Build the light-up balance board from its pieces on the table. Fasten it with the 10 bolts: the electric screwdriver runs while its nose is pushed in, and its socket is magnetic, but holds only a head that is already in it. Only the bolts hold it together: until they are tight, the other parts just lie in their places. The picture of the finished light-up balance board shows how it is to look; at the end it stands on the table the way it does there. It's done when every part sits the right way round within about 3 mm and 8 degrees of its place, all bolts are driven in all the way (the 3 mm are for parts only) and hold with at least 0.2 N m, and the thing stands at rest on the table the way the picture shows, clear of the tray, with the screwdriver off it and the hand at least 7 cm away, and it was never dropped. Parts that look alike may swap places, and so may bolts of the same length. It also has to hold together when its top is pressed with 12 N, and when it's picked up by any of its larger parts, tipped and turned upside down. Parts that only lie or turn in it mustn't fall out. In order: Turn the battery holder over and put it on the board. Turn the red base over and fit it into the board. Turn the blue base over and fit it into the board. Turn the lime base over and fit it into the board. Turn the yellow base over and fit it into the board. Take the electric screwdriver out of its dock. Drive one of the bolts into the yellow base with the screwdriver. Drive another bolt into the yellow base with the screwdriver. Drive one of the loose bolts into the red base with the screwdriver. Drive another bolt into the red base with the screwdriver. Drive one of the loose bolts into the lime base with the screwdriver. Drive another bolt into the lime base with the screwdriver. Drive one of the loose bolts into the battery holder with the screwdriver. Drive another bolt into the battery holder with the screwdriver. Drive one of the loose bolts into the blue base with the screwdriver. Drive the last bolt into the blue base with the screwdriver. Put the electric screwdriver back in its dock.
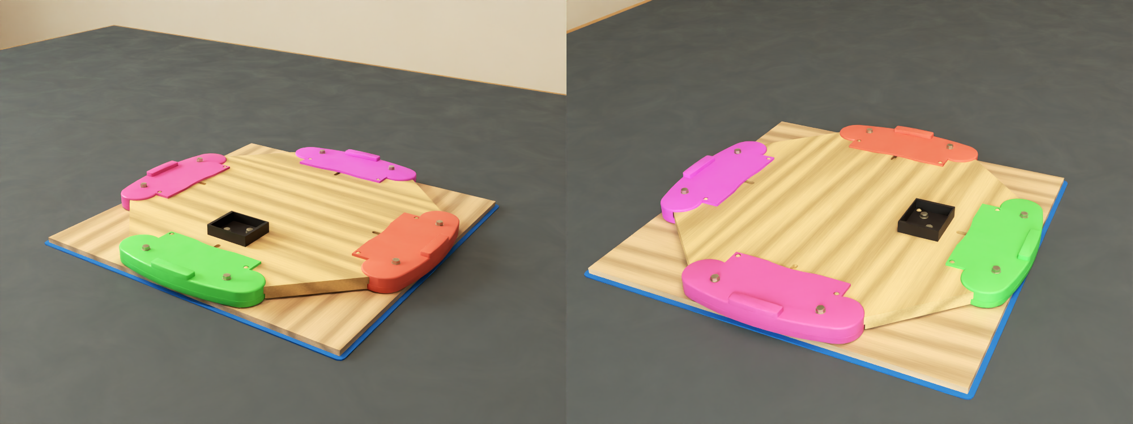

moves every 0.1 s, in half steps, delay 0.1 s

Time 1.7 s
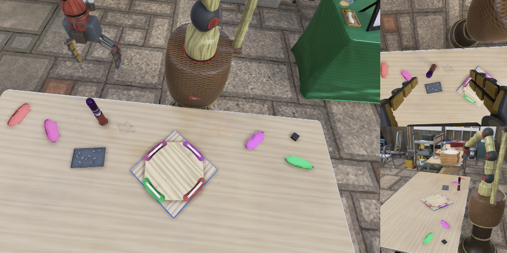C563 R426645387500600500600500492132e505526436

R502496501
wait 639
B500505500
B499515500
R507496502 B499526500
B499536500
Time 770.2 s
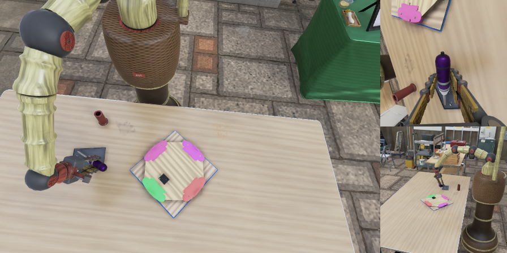C563 R411723313519589541469546416034e421588357

hold
hold
hold
hold
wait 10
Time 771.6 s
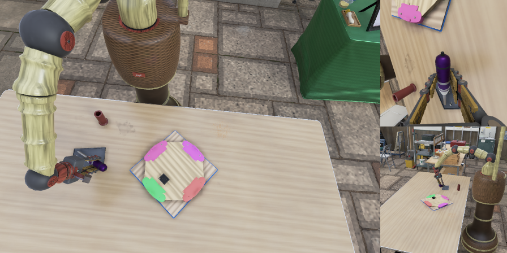C563 R411723313519589541469546416034e421588357

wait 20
R504492501
R508488500500500498500
R520480499499500496500
R536472495496500493500
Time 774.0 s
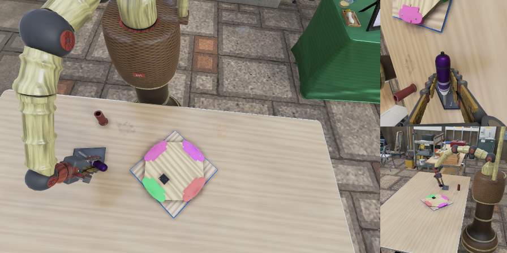C563 R412722312520589541470546416034e421587357

R558464492493500487500
R578458489491498482500
R589454486489498480500
R593452483488500478500
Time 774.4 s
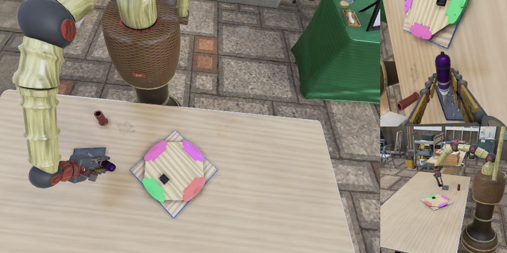C563 R427714310530589535476543413034e426578357

R595452485488500476500
R594454487487500474500
R594454487487500474500
R598456486487498474500
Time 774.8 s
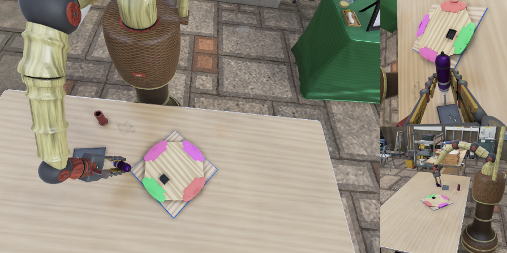C563 R447706306545585527483538409034e432570358

R599458486485498475500e529486493
R600462487485500475500
R598462486485500475500
R598468490487498472500
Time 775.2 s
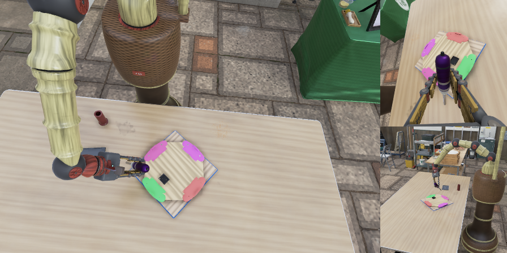C563 R466699303557580520489531406034e437565358

R598466488487498472500
R598468486485500473500
R598474488485500471500
R598478490485500471500
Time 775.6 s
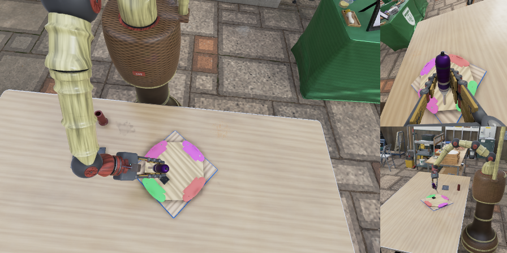C563 R487693300571569513496523403034e444564358

R600482489485500471500
R600484489485498471500
R598490490485498471500
R598490486485500471500
